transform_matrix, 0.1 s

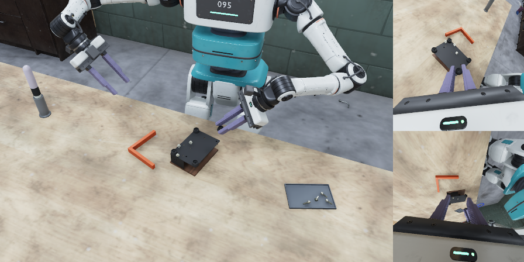R 418 -300 223, 1 64 -77, -89 35 29, 52. L 428 72 130, 6 -68 -73, -79 -49 38, 21. Base. Camera 1271 244 918, -70 -22 -68, -29 96 -1
right matrix: -0.457 -0.889 0.006 0.418 -0.680 0.354 0.642 -0.300 -0.573 0.290 -0.766 0.223; gripper: 0.052
left matrix: 0.616 -0.786 0.063 0.428 -0.550 -0.485 -0.680 0.072 0.565 0.384 -0.731 0.130; gripper: 0.021
base: 0.000 0.000 0.000

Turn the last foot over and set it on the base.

right matrix: -0.381 -0.925 0.001 0.418 -0.762 0.314 0.567 -0.352 -0.524 0.215 -0.824 0.227
left matrix: 0.366 -0.927 0.077 0.423 -0.710 -0.332 -0.621 0.079 0.601 0.173 -0.780 0.118; gripper: 0.000
